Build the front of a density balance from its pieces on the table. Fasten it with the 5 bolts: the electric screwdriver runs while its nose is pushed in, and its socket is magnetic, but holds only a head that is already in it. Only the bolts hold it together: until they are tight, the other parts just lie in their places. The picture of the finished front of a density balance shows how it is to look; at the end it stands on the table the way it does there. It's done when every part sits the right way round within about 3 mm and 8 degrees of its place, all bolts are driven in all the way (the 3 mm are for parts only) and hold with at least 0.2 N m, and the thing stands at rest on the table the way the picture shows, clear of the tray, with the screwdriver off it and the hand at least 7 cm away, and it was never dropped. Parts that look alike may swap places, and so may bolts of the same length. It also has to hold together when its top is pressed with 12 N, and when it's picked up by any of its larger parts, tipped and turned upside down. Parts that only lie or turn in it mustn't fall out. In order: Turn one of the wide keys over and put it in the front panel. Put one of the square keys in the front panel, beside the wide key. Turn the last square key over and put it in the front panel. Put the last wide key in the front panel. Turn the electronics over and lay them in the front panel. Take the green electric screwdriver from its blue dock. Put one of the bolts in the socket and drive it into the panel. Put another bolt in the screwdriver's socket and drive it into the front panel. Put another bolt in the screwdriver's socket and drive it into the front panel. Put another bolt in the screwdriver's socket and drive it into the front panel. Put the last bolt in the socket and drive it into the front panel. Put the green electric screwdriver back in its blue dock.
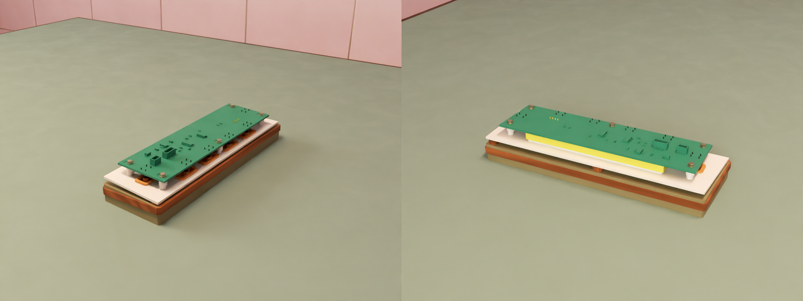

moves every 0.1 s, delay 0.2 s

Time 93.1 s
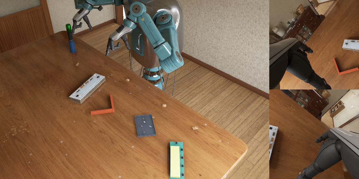C540 R421681609500600500412500452072t515488623i515605624m506544574e411664679 L480668530500600500588500548072t515512623i516395624m506456574e544669511

R491528513500510500500t500505502i500489502e498494521 Lt500488501i500512501
R488535516500513500500t500511501i500484500e498492524 Lt500489499i500513495
R487539518500515500500t500512501i500484497e499492523 Lt500490494i500513488
R486541519500515500500t500512500i500488490e500492520 Lt500488487i501513483
